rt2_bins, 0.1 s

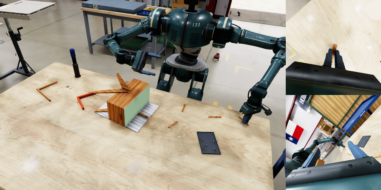R 443 -55 339, 0 100 0, 77 0 -64, 90. L 315 473 35, 1 -1 -100, 72 -69 1, 10. Base. Camera 1321 270 860, -72 -33 -61, -42 91 1

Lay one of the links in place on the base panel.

0 129 128 128 128 128 128 139 132 117 137 121 121 121 254 128 128 128
